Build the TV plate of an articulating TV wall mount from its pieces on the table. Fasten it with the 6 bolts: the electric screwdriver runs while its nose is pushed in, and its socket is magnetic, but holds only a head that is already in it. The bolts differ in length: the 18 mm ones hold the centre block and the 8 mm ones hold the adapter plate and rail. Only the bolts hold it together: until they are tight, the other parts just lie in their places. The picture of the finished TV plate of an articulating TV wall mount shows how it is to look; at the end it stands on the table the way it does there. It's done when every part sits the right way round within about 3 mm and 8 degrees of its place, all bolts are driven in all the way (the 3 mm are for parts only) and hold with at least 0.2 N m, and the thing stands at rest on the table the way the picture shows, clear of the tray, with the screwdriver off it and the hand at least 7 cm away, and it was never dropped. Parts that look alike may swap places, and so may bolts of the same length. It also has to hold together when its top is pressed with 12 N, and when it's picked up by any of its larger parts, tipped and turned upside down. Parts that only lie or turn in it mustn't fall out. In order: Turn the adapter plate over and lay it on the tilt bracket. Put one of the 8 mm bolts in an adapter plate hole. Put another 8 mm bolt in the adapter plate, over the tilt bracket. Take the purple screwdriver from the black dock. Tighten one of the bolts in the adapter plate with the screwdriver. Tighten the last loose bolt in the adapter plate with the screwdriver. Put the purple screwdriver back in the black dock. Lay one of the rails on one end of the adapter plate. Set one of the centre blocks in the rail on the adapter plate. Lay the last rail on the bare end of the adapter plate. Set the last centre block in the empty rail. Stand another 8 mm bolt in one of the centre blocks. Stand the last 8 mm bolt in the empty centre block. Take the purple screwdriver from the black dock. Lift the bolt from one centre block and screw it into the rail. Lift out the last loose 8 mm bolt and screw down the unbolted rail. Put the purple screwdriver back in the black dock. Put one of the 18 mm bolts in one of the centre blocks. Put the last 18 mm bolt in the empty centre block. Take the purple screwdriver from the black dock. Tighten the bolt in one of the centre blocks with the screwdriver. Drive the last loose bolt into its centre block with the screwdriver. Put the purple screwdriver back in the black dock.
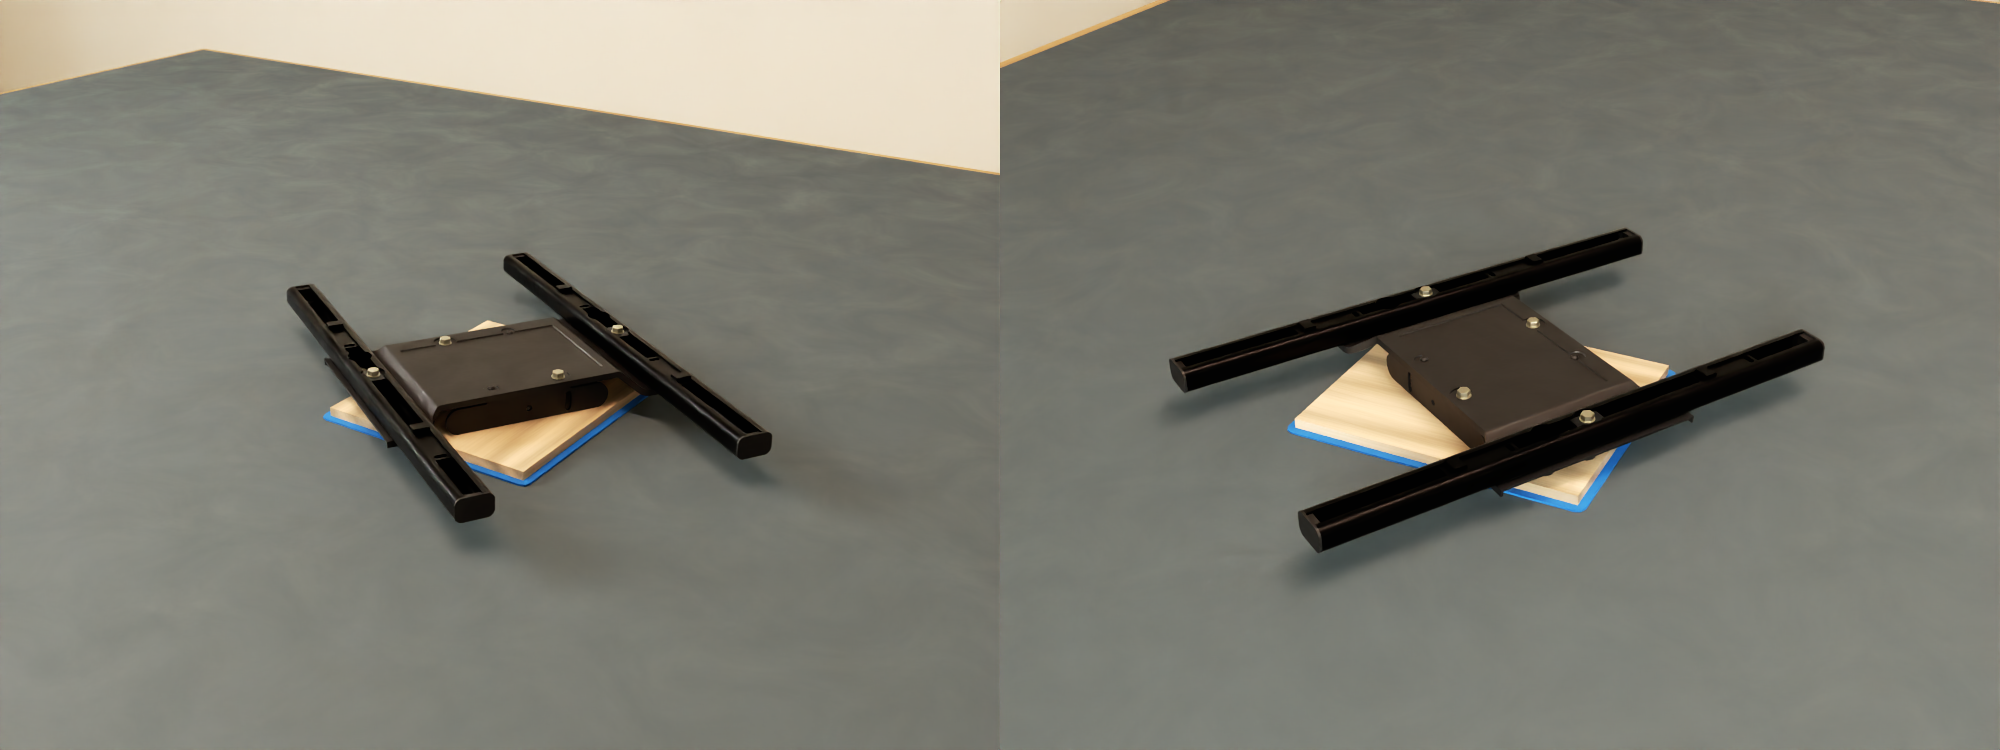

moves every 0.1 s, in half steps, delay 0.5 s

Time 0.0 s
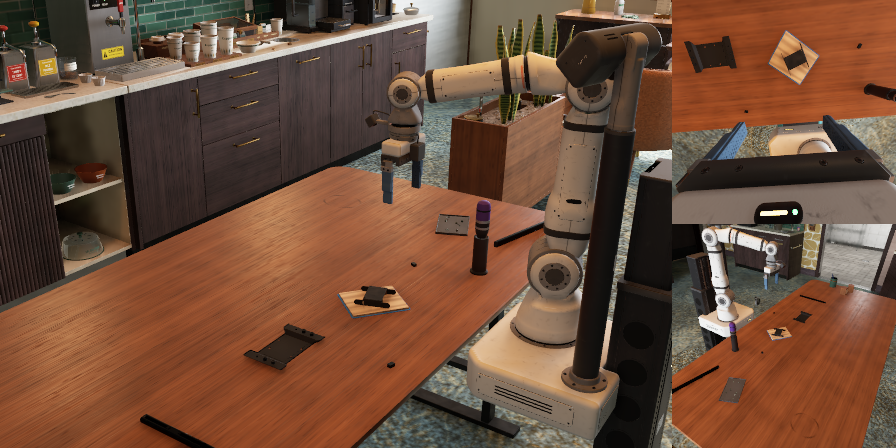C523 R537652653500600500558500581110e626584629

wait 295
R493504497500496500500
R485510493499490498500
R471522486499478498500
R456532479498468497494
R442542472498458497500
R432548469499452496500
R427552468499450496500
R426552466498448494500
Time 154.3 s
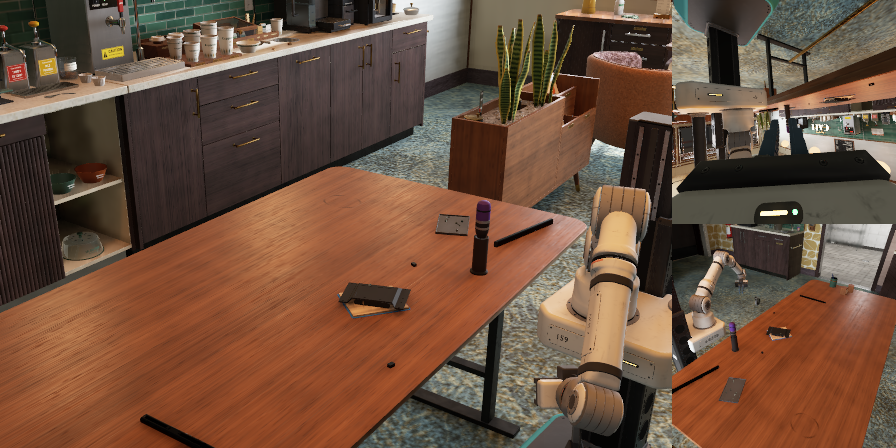C523 R601709556498540591400500498013e628631573

R505502494
hold
R499498503
R497500502
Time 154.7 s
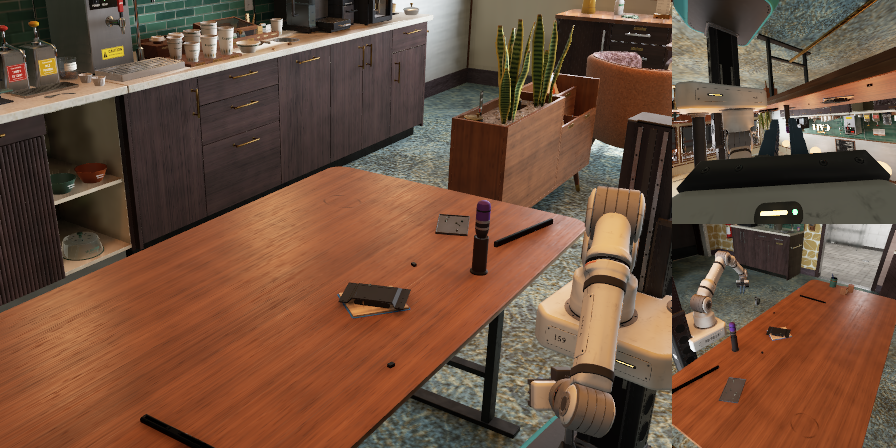C523 R599709556499540592400500499013e627631573

hold
R498498501
hold
R498500501
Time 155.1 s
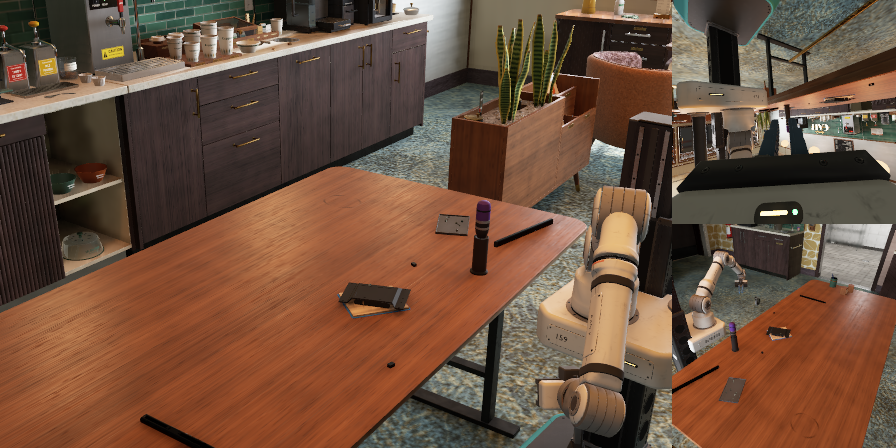C523 R601708555498540592400500498013e629632573

hold
hold
hold
hold
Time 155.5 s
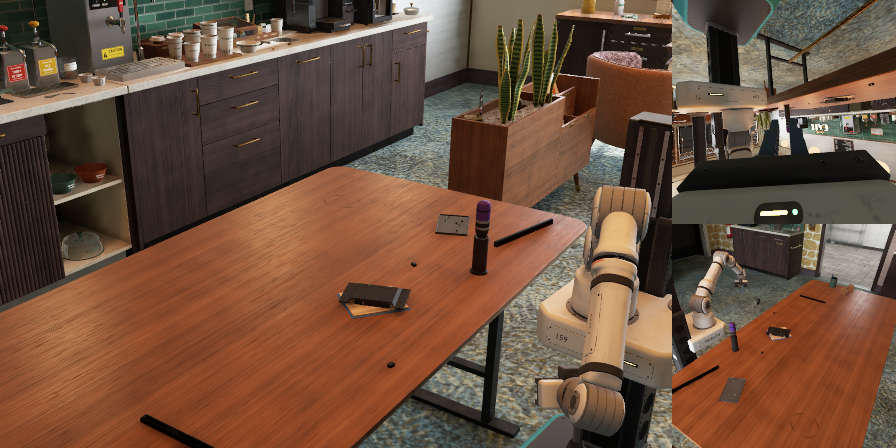C523 R601708556498540592400500498013e628631573

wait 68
R497498507498502501500
R493496517497504499500
R483492539497508499500
R474488557496512498500
R464484578494516499500
R462478592493520500500
R460476601493522500500
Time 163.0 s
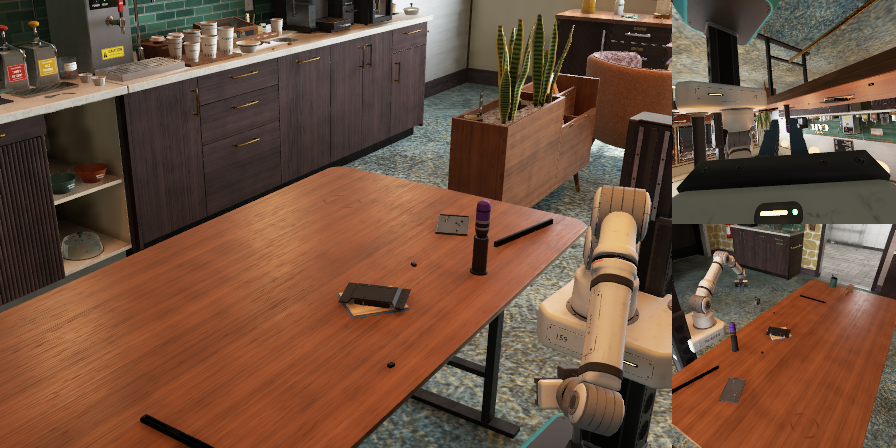C523 R600708556498541591400500498013e628630574

R461478602492522498500
R460478601492520498500
R461478598492520498500
R458476597493520500500
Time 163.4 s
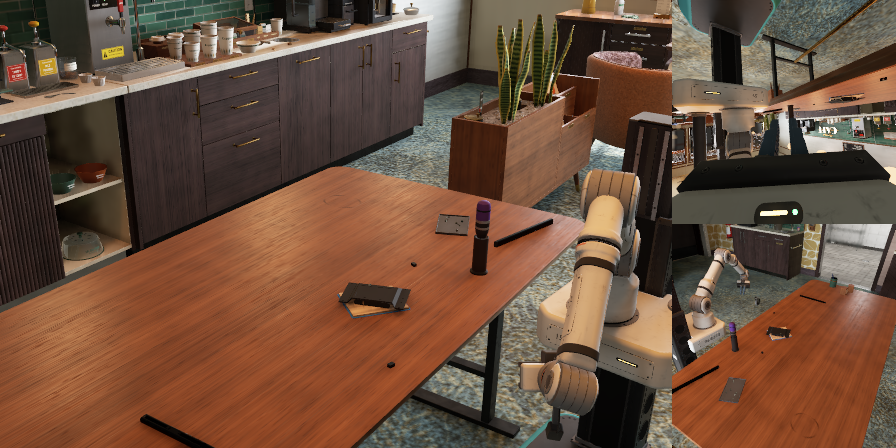C523 R595706569507543590400501507013e622621584

R455476600493520500500
R455478600493520500500
R456480601493522500500
R460486603494522502500
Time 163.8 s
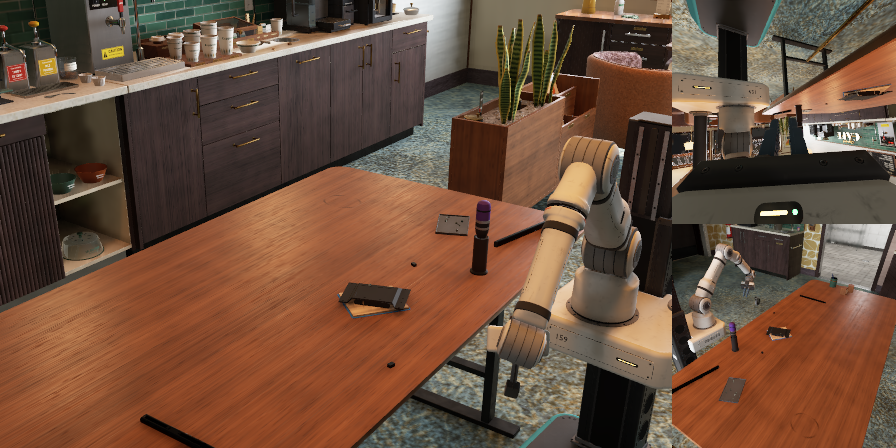C523 R588702587519548586402502521013e617613595

R465490607492522503500
R470492608492520503500
R472492607493520505500
R474494606495522503500
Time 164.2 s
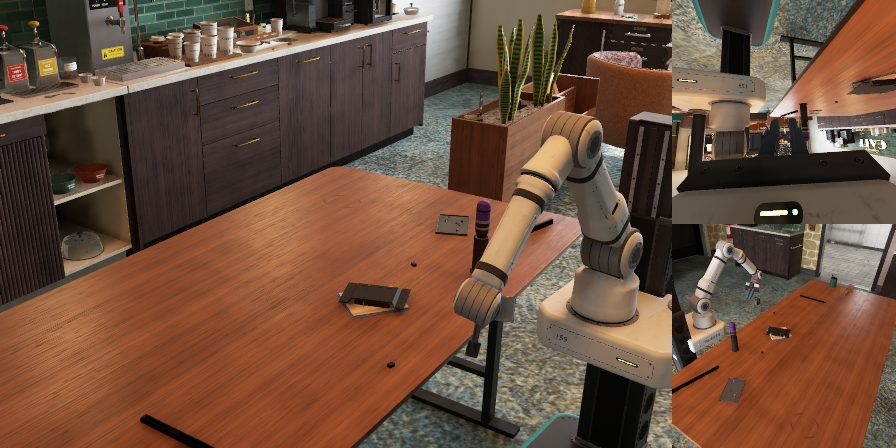C523 R579697610533553578407504536013e611605614

R475496608493522505500
R473496611493522505500
R474494613493522505500
R474496613493522505500
